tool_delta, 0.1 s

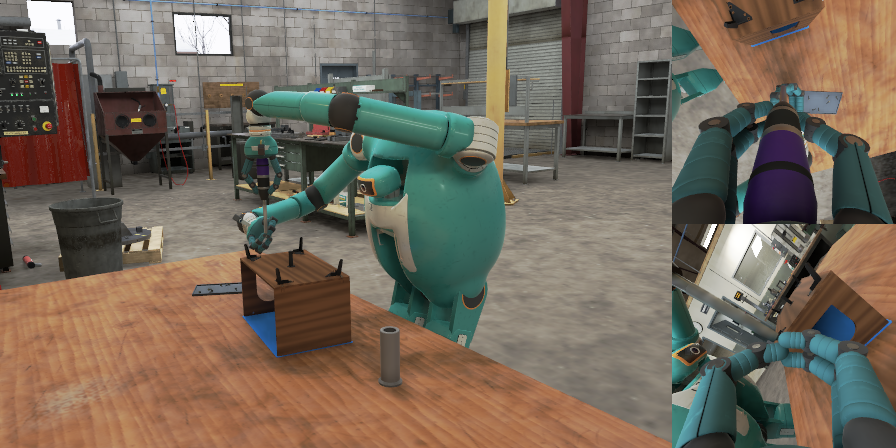R -203 377 1674, 37 0 -93, -56 80 -22, 0, tips 0 -4 128, 12 3 130, -12 4 130. L -209 240 1677, 0 100 2, -100 0 -8, 21, tips 0 19 144, 12 -20 146, -12 -18 146. Base. Camera 1319, -1 20 98, 100 3 0

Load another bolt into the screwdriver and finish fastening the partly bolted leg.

R500500500t500503498i500498499m500498499 L499501499499500473485t500471485i500525489m500520491 B500500500
